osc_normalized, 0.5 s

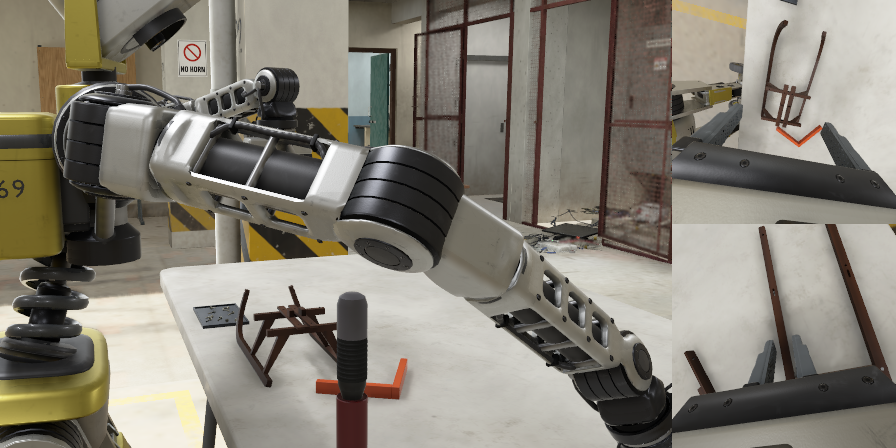R 606 -429 24, 55 -10 -83, -17 -99 0, 24. L 331 260 273, 0 0 -100, 100 0 0, 110. Base. Camera 24 -956 447, 32 93 -16, 95 -32 0

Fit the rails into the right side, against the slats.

[0.007, -0.002, -0.019, 0.000, 0.000, 0.000, 1.00, 0.000, 0.000, 0.000, 0.000, 0.000, 0.000, -1.00, 0.000, 0.000, 0.000]
